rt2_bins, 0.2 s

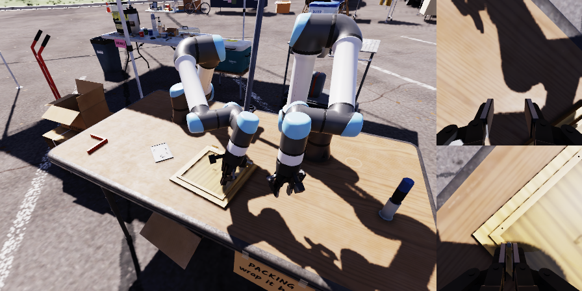R 530 126 99, 21 -24 -95, -76 -65 0, 6. L 532 360 151, 0 0 -100, 63 -78 0, 40. Camera 1122 431 773, -70 -39 -60, -47 88 -3

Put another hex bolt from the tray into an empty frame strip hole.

0 131 139 116 123 125 123 238 128 128 128 128 128 128 136
